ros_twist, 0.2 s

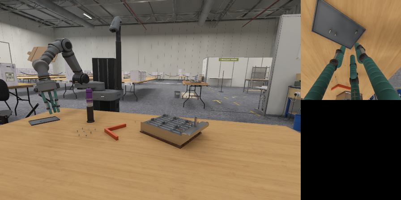R 523 -38 820, 0 23 -97, -73 -66 -16, 34. Base. Camera 1300 749 1086, -96 -18 -19, -19 98 2

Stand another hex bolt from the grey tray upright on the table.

twist: {linear: {x: -0.030, y: -0.070, z: 0.005}, angular: {x: -0.32, y: -0.14, z: 0.66}}
gripper: {position: 0.034}
cmd_vel: {linear: {x: 0.000, y: 0.000}, angular: {z: 0.00}}
